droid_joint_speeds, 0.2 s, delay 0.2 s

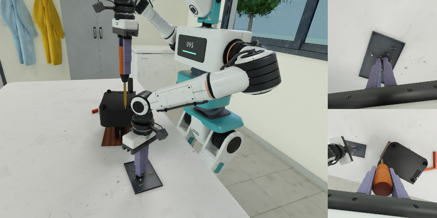R joints 125 0 -105 67 -52 91 63, 457 41 1091, 0 0 -100, 0 -100 0, 36. L joints 95 44 -118 97 -89 63 166, 472 237 782, 1 -3 -100, 91 42 0, 8. Torso joints 334. Base. Camera 676 717 1257, -46 -79 -41, -88 48 6

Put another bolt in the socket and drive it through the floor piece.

[0.00, 0.00, 0.00, 0.00, 0.00, 0.00, 0.00, 1.00, -0.03, -0.02, 0.00, -0.03, -0.01, -0.02, 0.00, 0.93, 0.000, 0.000, 0.000, 0.00]
